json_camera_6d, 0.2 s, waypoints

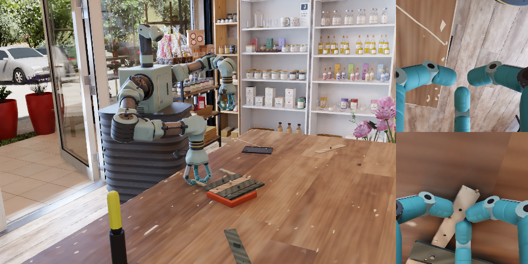R -1 208 1542, 3 97 25, 78 -18 60, 13, tips 0 -18 132, 10 7 130, -11 8 130. L 168 -126 2132, 4 97 25, -98 9 -20, 15, tips 0 15 132, 13 -8 133, -14 -8 133. Base. Camera 592, -3 -97 -25
{"right": {"position": [-0.001, 0.208, 1.542], "rotation": [-0.623, -0.179, 0.762, 0.782, -0.177, 0.598], "gripper": 0.013, "thumb": [0.000, -0.018, 0.132], "index": [0.010, 0.007, 0.130], "middle": [-0.011, 0.008, 0.130]}, "left": {"position": [0.168, -0.126, 2.132], "rotation": [0.218, 0.233, -0.948, -0.975, 0.089, -0.203], "gripper": 0.015, "thumb": [0.000, 0.015, 0.132], "index": [0.013, -0.008, 0.133], "middle": [-0.014, -0.008, 0.133]}, "base": [0.000, 0.000, 0.000]}

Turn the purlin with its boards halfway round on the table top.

{"right": {"position": [-0.008, 0.210, 1.536], "rotation": [-0.586, -0.187, 0.789, 0.810, -0.176, 0.560], "gripper": 0.000, "thumb": [0.000, -0.012, 0.129], "index": [0.007, 0.005, 0.127], "middle": [-0.009, 0.000, 0.127]}, "left": {"position": [0.168, -0.126, 2.132], "rotation": [0.218, 0.231, -0.948, -0.975, 0.089, -0.203], "gripper": 0.015, "thumb": [0.000, 0.015, 0.132], "index": [0.013, -0.008, 0.133], "middle": [-0.014, -0.008, 0.133]}, "base": [0.000, 0.000, 0.000]}
